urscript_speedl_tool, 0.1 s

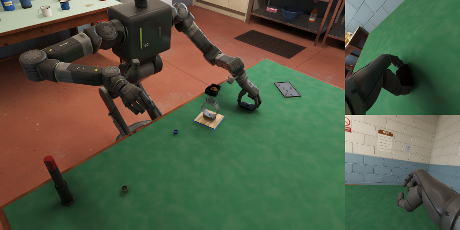R -58 549 678, 73 60 -34, 15 -62 -77, 9, tips 18 30 107, 18 65 108, 6 43 74, -10 40 66, -21 39 60. L 394 818 1062, 1 100 0, -86 0 51, 65, tips 15 -6 124, 24 -86 125, 6 -86 125, -10 -42 58, -22 -41 53. Base. Camera 835, 0 64 77, 100 0 0

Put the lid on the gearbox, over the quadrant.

speedl(in_tool([0.000, 0.000, 0.000, 0.00, 0.00, 0.00]), a=5) # right
rq_move(230) # right
set_thumb([0.000, 0.000, 0.000]) # right
set_index([0.000, 0.000, 0.000]) # right
set_middle([0.000, 0.000, 0.000]) # right
set_ring([0.000, 0.000, 0.000]) # right
set_little([0.000, 0.000, 0.000]) # right
speedl(in_tool([-0.001, 0.002, -0.062, 0.00, 0.00, 0.00]), a=5) # left
rq_move(122) # left
set_thumb([0.000, 0.000, 0.000]) # left
set_index([0.000, 0.000, 0.000]) # left
set_middle([0.000, 0.000, 0.000]) # left
set_ring([0.000, 0.000, 0.000]) # left
set_little([0.000, 0.000, 0.000]) # left
set_base([0.000, 0.000, 0.00])
